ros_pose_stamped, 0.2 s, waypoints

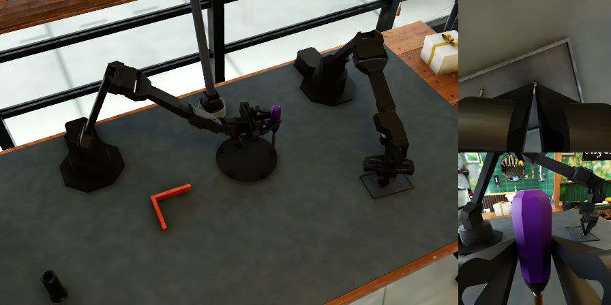R 265 113 168, 20 97 -11, 98 -20 0, 30. L 545 362 16, -2 1 -100, -52 -85 1, 2. Camera 1222 -504 1310, -59 28 -76, 43 90 0
right_pose: {position: {x: 0.2655, y: 0.1130, z: 0.1675}, orientation: {x: -0.576, y: -0.472, z: -0.517, w: 0.422}}
right_gripper: {position: 0.0296}
left_pose: {position: {x: 0.5453, y: 0.3623, z: 0.0164}, orientation: {x: -0.963, y: 0.271, z: 0.013, w: 0.001}}
left_gripper: {position: 0.0017}

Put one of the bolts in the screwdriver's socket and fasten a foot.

right_pose: {position: {x: 0.2647, y: 0.1132, z: 0.1662}, orientation: {x: -0.575, y: -0.474, z: -0.517, w: 0.421}}
right_gripper: {position: 0.0196}
left_pose: {position: {x: 0.5413, y: 0.3559, z: 0.0327}, orientation: {x: -0.954, y: 0.300, z: 0.014, w: -0.007}}
left_gripper: {position: 0.0000}
